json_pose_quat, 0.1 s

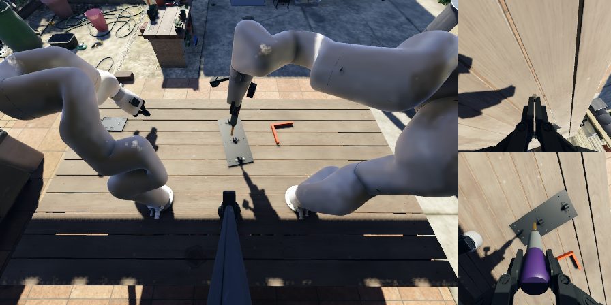R 359 -25 302, 1 9 -100, 94 -35 -3, 34. L 519 474 80, 7 -39 -92, 93 -30 19, 2. Camera -97 0 788, 46 0 -89, 0 -100 0
{"right": {"position": [0.359, -0.025, 0.302], "rotation": [0.035, -0.821, -0.569, -0.028], "gripper": 0.034}, "left": {"position": [0.519, 0.474, 0.080], "rotation": [0.182, 0.802, 0.563, -0.087], "gripper": 0.002}}

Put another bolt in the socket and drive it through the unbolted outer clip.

{"right": {"position": [0.397, -0.023, 0.315], "rotation": [0.051, -0.877, -0.476, -0.035], "gripper": 0.000}, "left": {"position": [0.518, 0.431, 0.080], "rotation": [0.226, 0.880, 0.411, -0.080], "gripper": 0.000}}
